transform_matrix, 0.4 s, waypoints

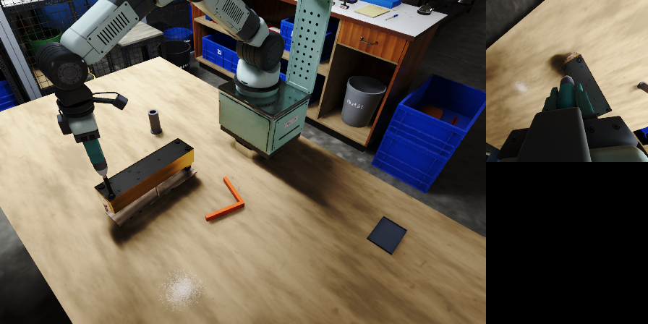R 577 -44 278, 0 0 -100, -34 -94 0, 32. Camera 754 585 790, -55 -48 -68, -69 72 4
matrix: 0.939 -0.343 -0.002 0.577 -0.343 -0.939 0.000 -0.044 -0.002 0.000 -1.000 0.278; gripper: 0.032

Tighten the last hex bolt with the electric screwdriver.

matrix: 0.939 -0.343 -0.002 0.577 -0.343 -0.939 0.000 -0.044 -0.002 0.000 -1.000 0.275; gripper: 0.001
